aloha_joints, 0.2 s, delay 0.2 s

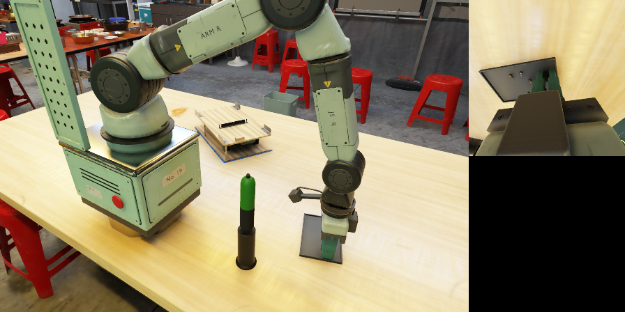R joints 73 58 -3 106 10 16 -12, 115 -470 16, 0 0 -100, -95 -31 0, 11. Camera -430 -567 579, 72 46 -51, 54 -84 -1
[1.267, 1.017, -0.057, 1.851, 0.174, 0.276, -0.213, 0.12]

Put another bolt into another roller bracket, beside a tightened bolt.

[1.269, 1.019, -0.056, 1.851, 0.174, 0.274, -0.214, 0.00]
